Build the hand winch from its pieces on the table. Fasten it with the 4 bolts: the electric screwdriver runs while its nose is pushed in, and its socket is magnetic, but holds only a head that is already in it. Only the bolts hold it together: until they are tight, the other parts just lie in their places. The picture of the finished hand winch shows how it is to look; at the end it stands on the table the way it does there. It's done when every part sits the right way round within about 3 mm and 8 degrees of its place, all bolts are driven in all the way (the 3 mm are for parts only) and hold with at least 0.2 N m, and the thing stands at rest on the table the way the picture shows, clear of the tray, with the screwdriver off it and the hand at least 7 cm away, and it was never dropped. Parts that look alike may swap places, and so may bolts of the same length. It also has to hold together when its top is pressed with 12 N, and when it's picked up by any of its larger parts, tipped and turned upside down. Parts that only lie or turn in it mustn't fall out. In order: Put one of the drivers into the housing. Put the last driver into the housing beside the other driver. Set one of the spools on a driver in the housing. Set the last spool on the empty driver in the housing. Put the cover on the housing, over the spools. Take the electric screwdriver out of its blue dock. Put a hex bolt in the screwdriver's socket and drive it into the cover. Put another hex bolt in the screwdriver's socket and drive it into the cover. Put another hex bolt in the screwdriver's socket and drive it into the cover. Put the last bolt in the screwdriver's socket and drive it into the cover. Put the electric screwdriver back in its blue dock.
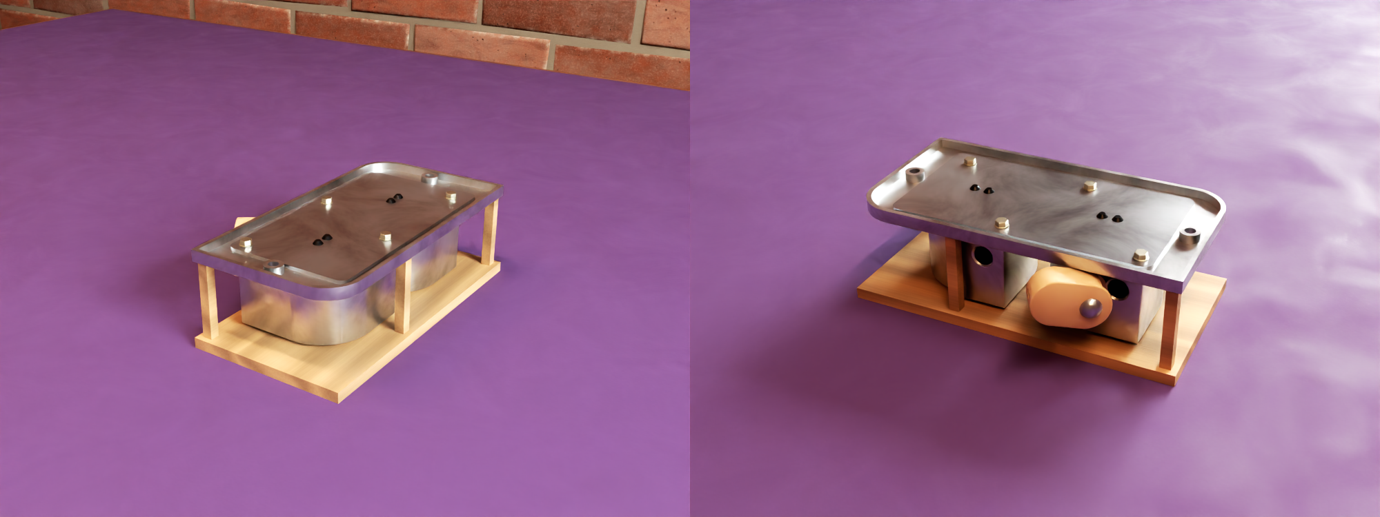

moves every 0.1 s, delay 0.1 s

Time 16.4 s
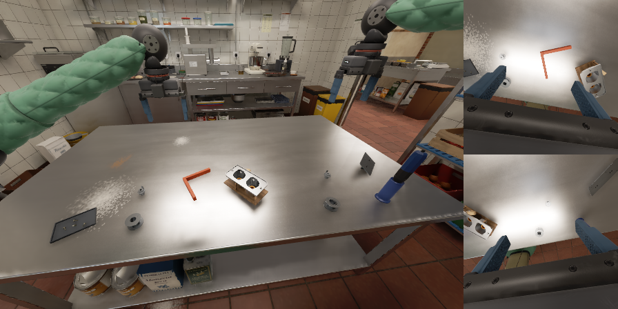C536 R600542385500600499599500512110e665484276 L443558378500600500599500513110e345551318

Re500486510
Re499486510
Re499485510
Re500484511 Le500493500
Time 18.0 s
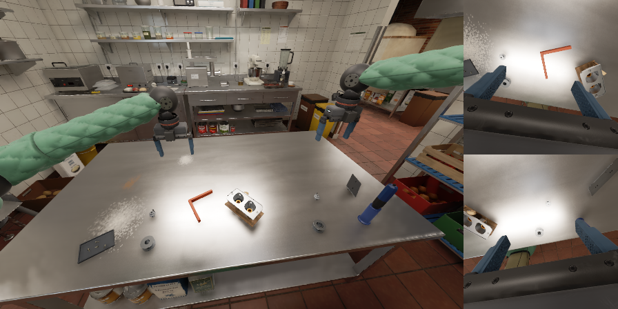C536 R599580384500600499599500513110e670495282 L443595378500600500599499513110e340570312

Re497483514 Le502491499
Re496483514 L499498499e502491500
Re496484514 Le502491500
Re496484514 Le502491500
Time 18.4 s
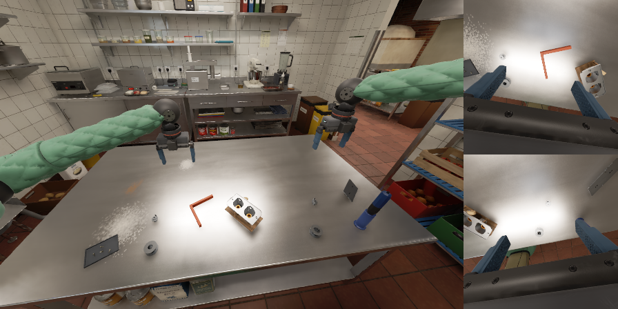C536 R599590384500600499599500513110e670498285 L443605378500600501599499513110e340575311

Re496485514 Le502492500
Re495486513 Le502493500
Re495487513
Re495488513
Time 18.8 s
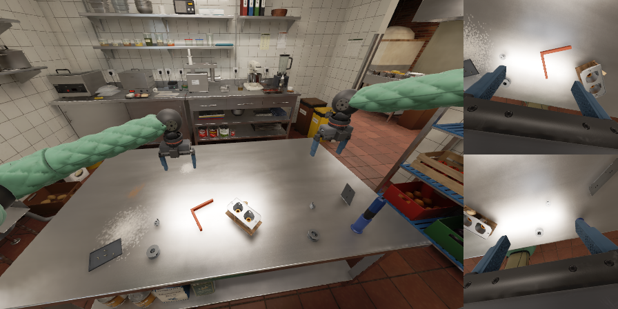C536 R599598384500600499599500513110e670499287 L443613378500600500599499513110e339578309

Re495488513
hold
R499497498e495491512 Le503496501
hold
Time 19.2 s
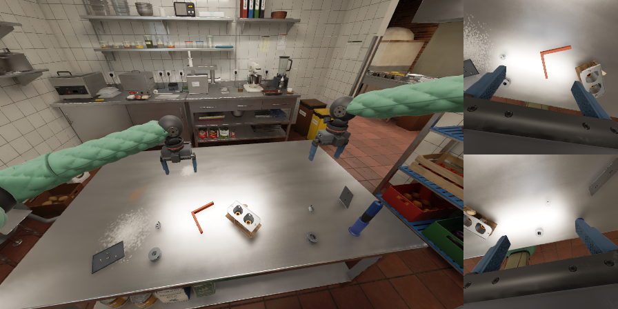C536 R599604384500600500599500513110e670501289 L443619378500600501599499513110e339581309

Re495491512 L499496499
hold
hold
Re495496510
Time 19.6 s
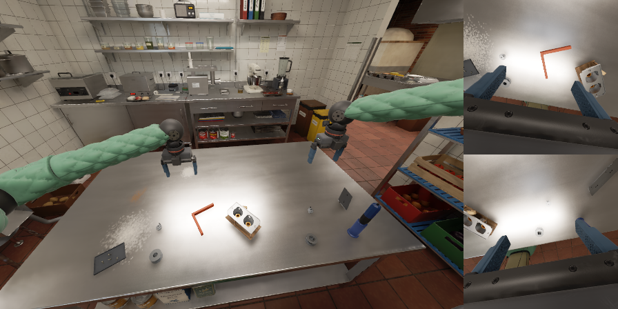C536 R599607384500600499599500513110e670502290 L443622378501600501599499513110e339582308

hold
hold
hold
hold
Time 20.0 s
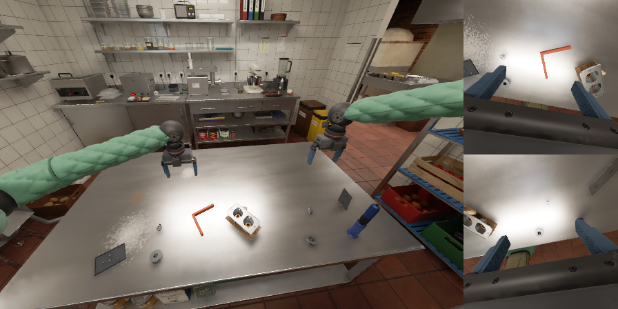C536 R599609384500600500599500513110e670503290 L443624378501600501599499513110e339583308

hold
hold
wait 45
Re498504508
Re504516507
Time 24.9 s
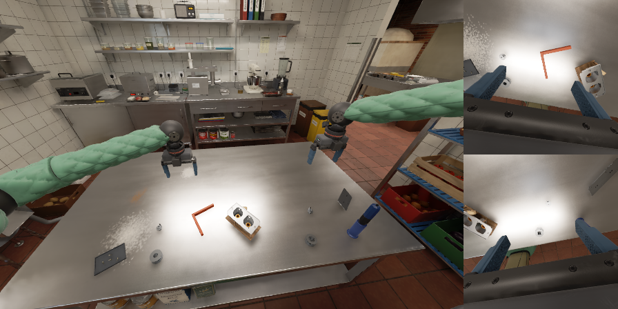C536 R599608384500600500599500513110e670503290 L443623378501600501599499513110e339583308

Re509526506
Re509528506
Re507527507
Re506525507
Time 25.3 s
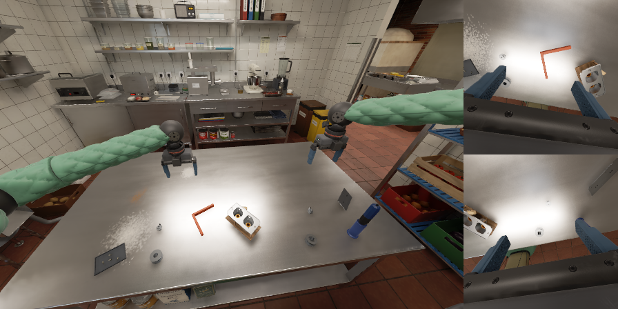C536 R599608384500600500599500513110e675513289 L443623378500600501599499513110e339583308

Re505523507
Re503521507
Re502520507
Re502519507
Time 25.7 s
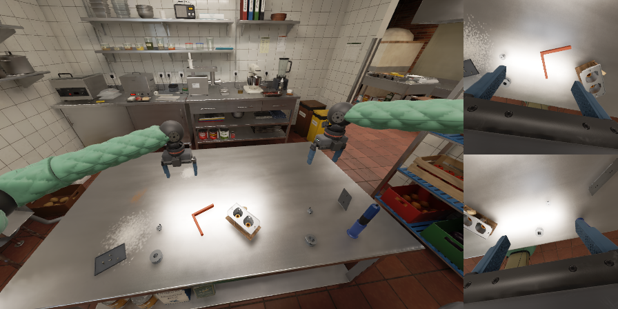C536 R599609384500600499599500513110e679525289 L443624378501600501599499513110e339583308

Re501517507
Re500515507
Re500515507
Re500514507
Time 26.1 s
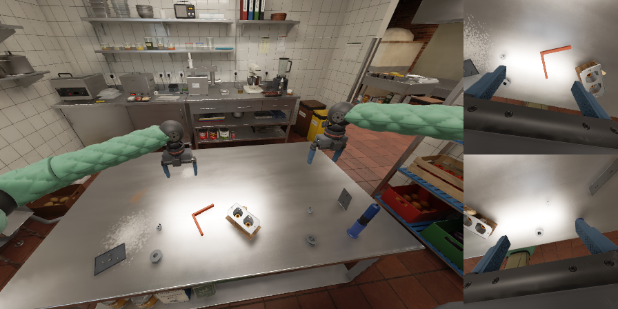C536 R599608384500600500599500513110e681533288 L443623378500600501599499513110e339583308

Re499512507
Re499512507
Re499513507
Re498511507
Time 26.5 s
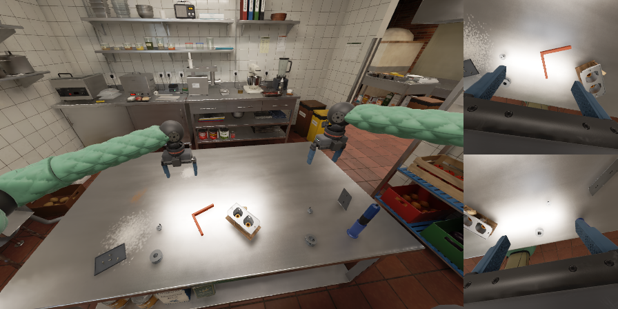C536 R599609384500600500599500513110e683541288 L443624378501600501599499513110e339584308

Re498510507
hold
hold
hold
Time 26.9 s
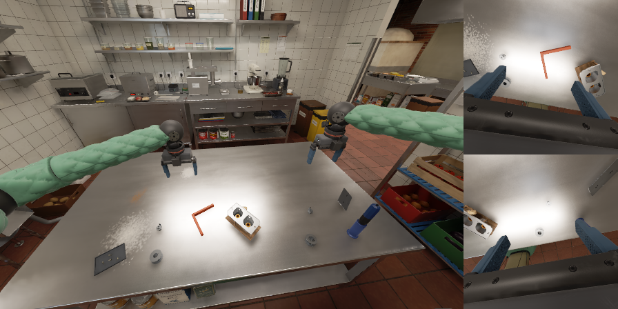C536 R599608384500600500599500513110e683545288 L443623378501600501599499513110e339583308

hold
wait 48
R500498498
hold
R501498498500501500500
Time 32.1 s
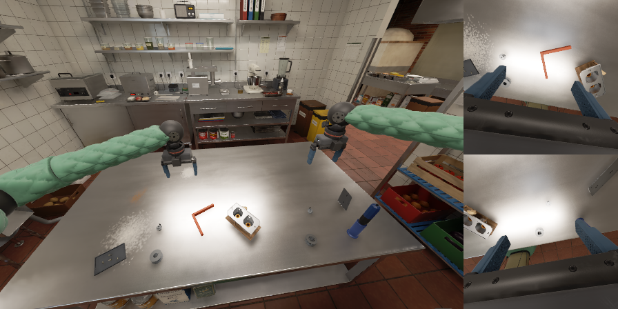C536 R599608384500600500599500513110e683545288 L443623378501600501599499513110e339583308

R501497498
R502497498500501499500
R502498498501502499500
R502498498
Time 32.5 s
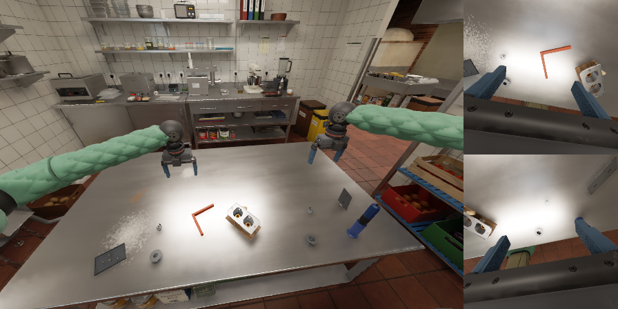C536 R600608384500600499599500512110e683545288 L443623378501600501599499513110e339583308

R503497498500502500500
R504497498500502499500
R504498497500502499500e498494504
R504498497500503499500
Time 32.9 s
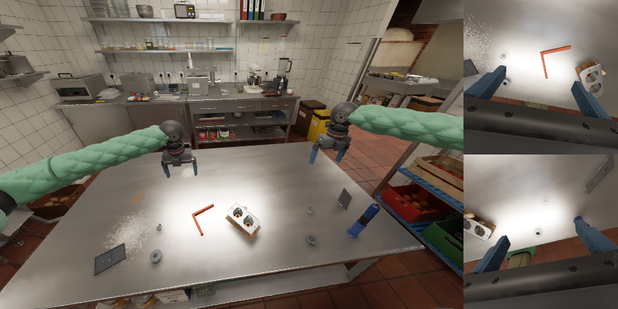C536 R602608383501600500600499508110e684546286 L443623378501600501599499513110e339583308

R505497497500503499500
R505497497500503499500e498495502
R506498497501503500500
R506497497501503500500e499495501
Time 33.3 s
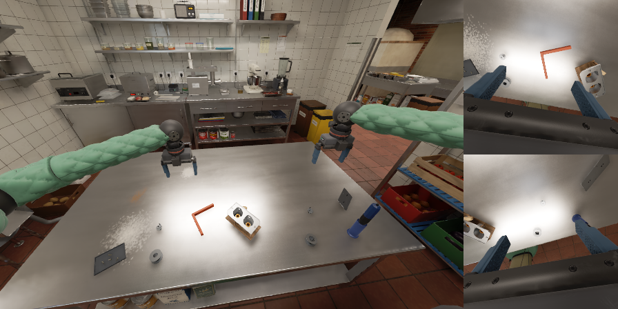C536 R604607383502600500600498504110e684544285 L443623378501600501599499513110e339583308

R506497496500504499500
R506498495500504499500e499492503
R507499495500504499500
R508498496501504499500e499494501
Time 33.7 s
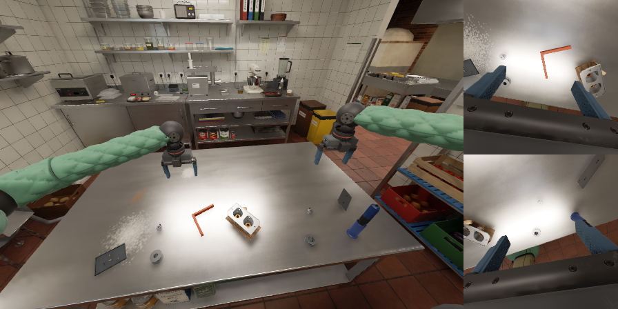C536 R607608382503600500600497499110e685544282 L443624378501600501599499513110e339583308

R508499496500504499500
R507497496500505499500e499494500
R507498496500505500500
R508498496501505500500e500495499
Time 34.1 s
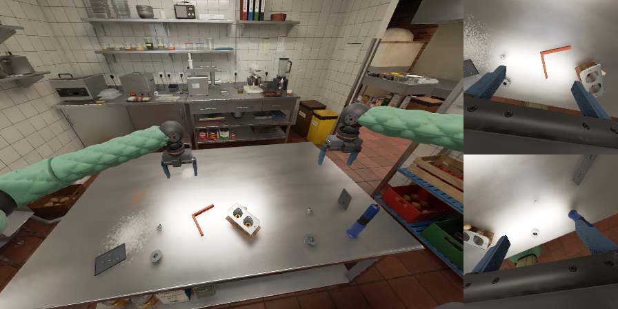C536 R611607380504600501600496491110e686543279 L443623378501600501599499513110e339583308

R508498495501505499500
R508499494500505499500e499493500
R508501494500505500500e499495499
R508498495501505500500
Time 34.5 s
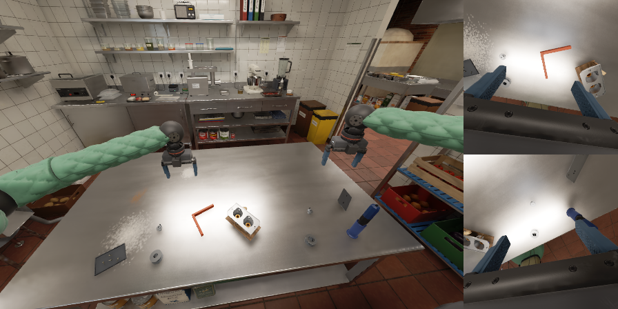C536 R615608379505600501599496484110e687543276 L443623378501600501599499513110e339583308

R508499494500506499500e500493499
R508501493500506500500e499491500
R508500494500505500500
R507501494500506500500e499494500
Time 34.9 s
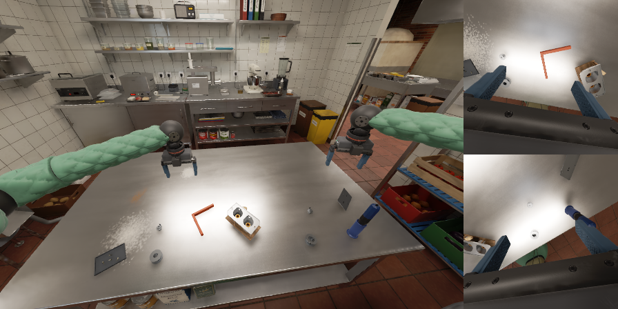C536 R619609377505600501597496476110e689544272 L443623378501600501599499513110e339583308

R507502494500506500500e499493500
R507500494501506500500e500494499
R506501493500506500500
R506503493500506500500e499493500
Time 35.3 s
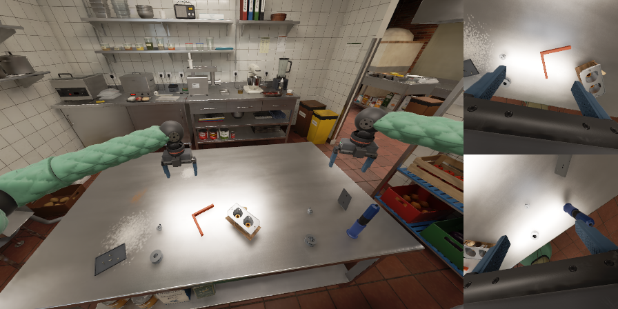C536 R622611375504600501594496467110e690547268 L443624378501600501599499513110e339584308

R505504493500506501500e499493500
R505501494500506501500e499492499
R504502494500506500500e499490500
R504504493500506500500e499492500
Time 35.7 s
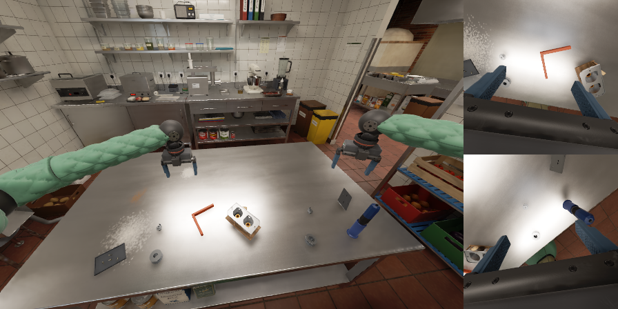C536 R625611373503600500591497458110e691548266 L443623378501600501599499513110e339582308

R504503493500506501500e500489500
R503504493500506501500e500488500
R502505492500506501500e499486501
R502506492500506501500e499488500
